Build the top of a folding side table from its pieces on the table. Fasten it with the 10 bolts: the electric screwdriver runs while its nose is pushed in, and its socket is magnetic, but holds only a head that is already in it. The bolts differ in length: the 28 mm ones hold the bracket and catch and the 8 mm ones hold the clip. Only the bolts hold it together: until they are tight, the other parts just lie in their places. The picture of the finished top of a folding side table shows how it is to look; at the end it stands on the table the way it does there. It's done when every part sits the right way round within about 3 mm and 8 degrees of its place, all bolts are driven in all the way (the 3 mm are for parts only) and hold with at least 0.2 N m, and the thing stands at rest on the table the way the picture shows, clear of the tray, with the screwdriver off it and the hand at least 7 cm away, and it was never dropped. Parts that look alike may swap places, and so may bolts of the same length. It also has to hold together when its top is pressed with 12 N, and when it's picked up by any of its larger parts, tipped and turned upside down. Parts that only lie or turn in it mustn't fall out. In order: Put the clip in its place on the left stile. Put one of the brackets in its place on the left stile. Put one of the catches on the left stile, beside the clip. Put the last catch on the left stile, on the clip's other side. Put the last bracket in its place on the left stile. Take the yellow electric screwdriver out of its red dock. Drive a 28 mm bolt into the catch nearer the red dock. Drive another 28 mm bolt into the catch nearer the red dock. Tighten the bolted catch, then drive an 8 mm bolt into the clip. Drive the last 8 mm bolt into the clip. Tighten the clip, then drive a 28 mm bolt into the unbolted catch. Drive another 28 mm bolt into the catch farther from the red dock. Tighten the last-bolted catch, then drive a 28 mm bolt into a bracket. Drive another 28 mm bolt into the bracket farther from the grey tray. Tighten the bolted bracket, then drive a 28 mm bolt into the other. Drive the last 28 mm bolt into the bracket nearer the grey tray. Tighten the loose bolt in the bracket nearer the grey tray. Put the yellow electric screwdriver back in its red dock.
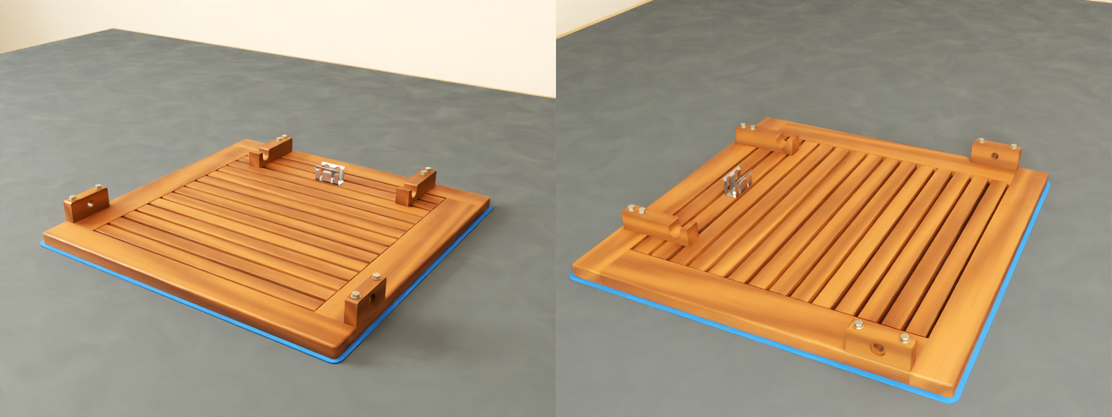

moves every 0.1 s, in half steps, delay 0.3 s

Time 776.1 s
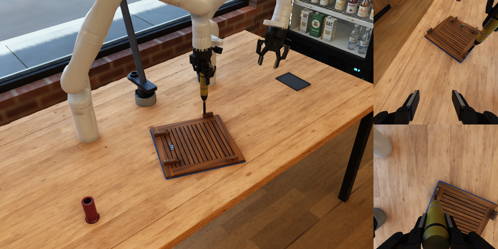C537 R509699589502600499561498421033e438586570 L578694608473586457416501555061e562589703

hold
hold
hold
hold
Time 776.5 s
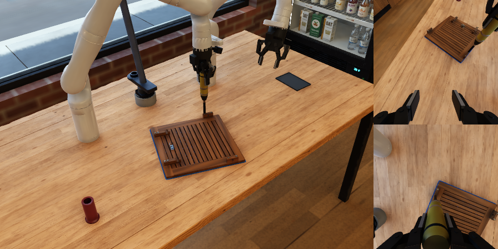C537 R509699589502600499561498421033e438586570 L578694608473586457416501555061e562589703

hold
hold
hold
hold
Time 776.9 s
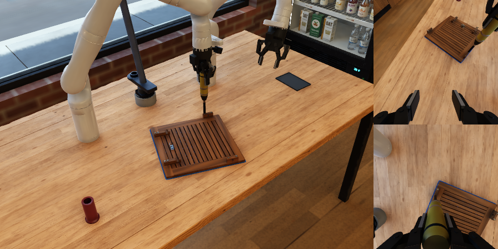C537 R509699589502600499561498421033e438586570 L578694608473586457416501555061e562589703

hold
hold
hold
hold
